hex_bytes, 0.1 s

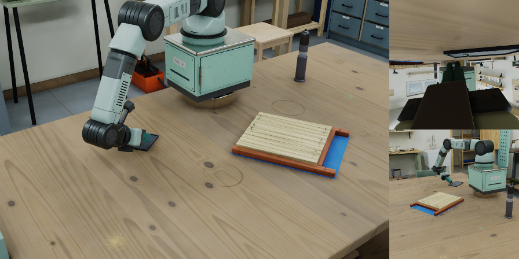R -154 740 1229, 43 50 75, -90 12 43, 6. Camera 778, 0 50 87, 100 0 0

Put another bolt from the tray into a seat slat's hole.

7857877FA7E68B984AFFF
